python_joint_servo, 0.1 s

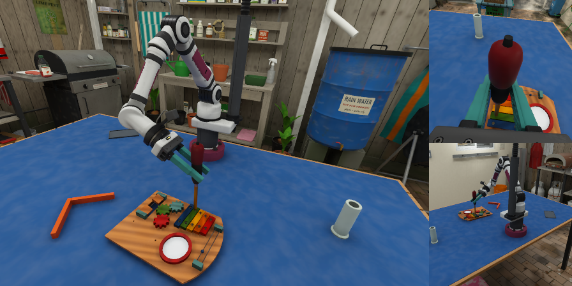R joints 11 38 108 39 84 12, 386 133 170, 1 86 -51, 100 -1 0, 29. Camera 786 292 485, -85 -28 -46, -34 94 7
arm.servo_j([0.195, 0.664, 1.880, 0.689, 1.464, 0.202])
arm.gripper.move(0.029)

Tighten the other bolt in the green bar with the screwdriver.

arm.servo_j([0.196, 0.665, 1.882, 0.693, 1.464, 0.199])
arm.gripper.move(0.019)
